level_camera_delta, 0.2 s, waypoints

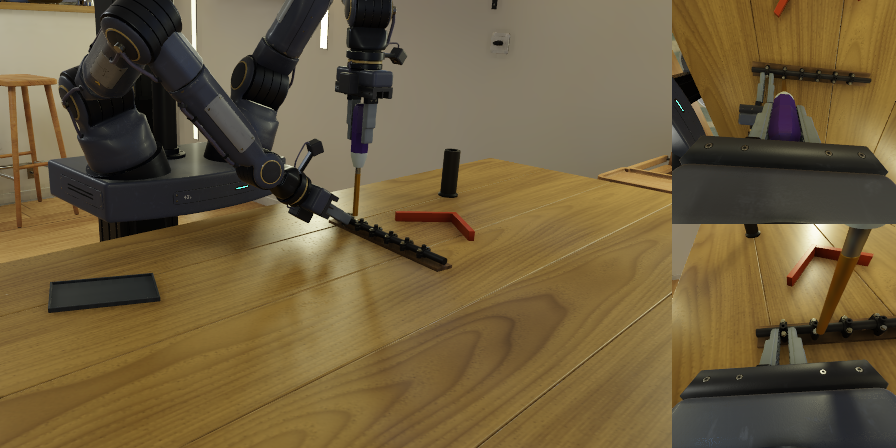R 29 374 1236, 68 53 51, 60 0 -80, 11. L 55 202 1198, -1 100 0, 60 1 -80, 31. Base. Camera 397, 1 30 95, 100 -5 0

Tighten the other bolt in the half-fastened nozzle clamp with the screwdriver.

R500501500500500500497 L500499500500500500469 B500500500
